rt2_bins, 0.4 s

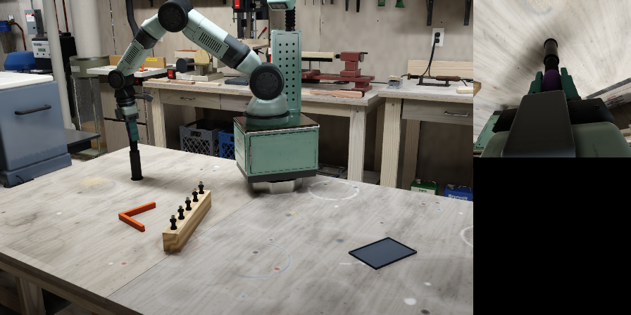R -215 -492 171, -2 10 -99, -97 -26 0, 35. Camera 1541 -449 627, -93 19 -31, 21 98 -3

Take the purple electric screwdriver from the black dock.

0 128 127 149 128 128 128 255
